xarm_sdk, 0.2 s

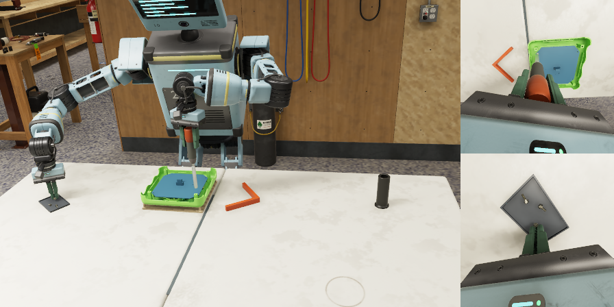R 447 -508 23, 0 0 -100, 43 -90 0, 3. L 457 57 247, 1 0 -100, -34 -94 -1, 34. Base. Camera 1838 442 868, -89 -16 -42, -15 99 -7
right.set_servo_cartesian([446.8, -507.7, 22.9, 180.0, -0.1, 25.2])
right.set_gripper_position(22)
left.set_servo_cartesian([456.7, 56.8, 247.2, -179.6, -0.4, -19.8])
left.set_gripper_position(267)
base.move(0.0, 0.0, 0.0)

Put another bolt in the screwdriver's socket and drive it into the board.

right.set_servo_cartesian([444.6, -501.2, 47.7, 181.3, -0.8, 27.5])
right.set_gripper_position(2)
left.set_servo_cartesian([452.6, 48.9, 277.2, -181.0, -0.9, -18.8])
left.set_gripper_position(3)
base.move(0.1, 0.0, 0.0)
